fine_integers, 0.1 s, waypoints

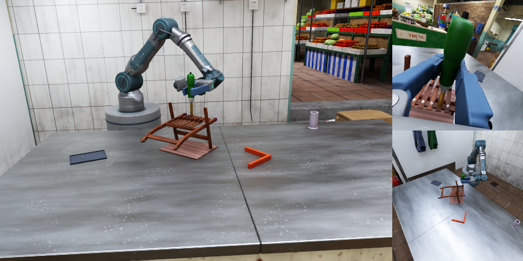R 526 334 247, 80 -60 -7, -60 -80 1, 25. Base. Camera 1924 324 534, -95 3 -32, 5 100 -3
52637,33448,24672,19233,-6339,17921,2520,0,0,0

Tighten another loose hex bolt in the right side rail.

52638,33469,24426,19248,-6391,17885,0,12,-49,-1
